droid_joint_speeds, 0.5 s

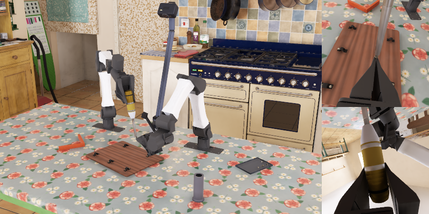R joints 49 -10 103 18 83 2, 328 39 1047, 52 78 -35, -81 58 8, 36. L joints 9 17 116 48 31 84, 338 84 871, -15 -84 -52, -97 21 -7, 1. Camera 1764 1012 1600, -83 -47 -32, -49 87 -1

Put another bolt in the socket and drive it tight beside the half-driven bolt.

[0.05, 0.08, -0.20, 0.18, 0.09, -0.04, 0.65, 0.00, 0.00, 0.00, 0.00, -0.02, 0.00, 1.00]
